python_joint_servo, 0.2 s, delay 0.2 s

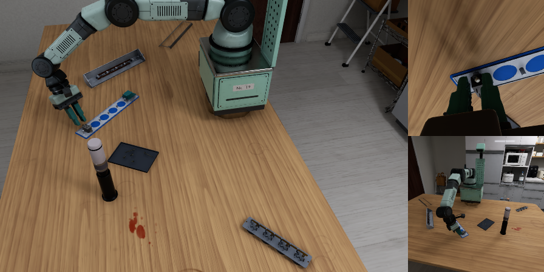R joints 1 78 0 51 17 68 43, 580 27 36, -27 28 -92, -79 -62 4, 16. Camera 345 1025 859, -17 -70 -70, -98 22 2
arm.servo_j([0.009, 1.366, 0.001, 0.888, 0.305, 1.193, 0.750])
arm.gripper.move(0.016)

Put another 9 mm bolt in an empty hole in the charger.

arm.servo_j([-0.190, 1.128, -0.056, 1.339, 0.263, 0.785, 0.809])
arm.gripper.move(0.013)
